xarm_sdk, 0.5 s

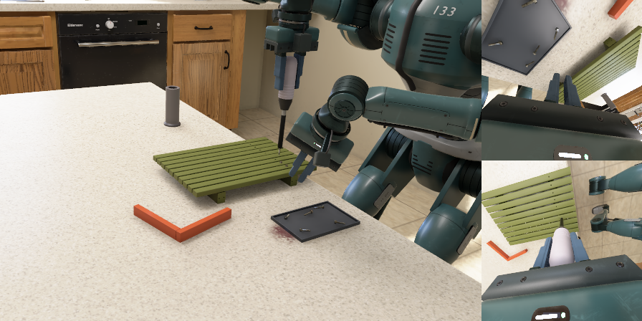R 415 -82 214, 1 0 -100, -100 0 -1, 33. L 490 77 80, -1 -49 -87, 56 -73 40, 10. Base. Camera 1110 766 490, -52 -76 -39, -84 54 7
right.set_servo_cartesian([415.2, -81.9, 214.3, -179.6, 0.2, -89.9])
right.set_gripper_position(257)
left.set_servo_cartesian([490.3, 76.8, 80.3, 155.4, 16.2, 30.0])
left.set_gripper_position(80)
base.move(0.0, 0.0, 0.0)

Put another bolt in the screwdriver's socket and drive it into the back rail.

right.set_servo_cartesian([415.7, -81.8, 215.8, -179.7, 0.2, -89.9])
right.set_gripper_position(0)
left.set_servo_cartesian([499.7, 108.2, 62.3, 176.4, 1.0, 8.2])
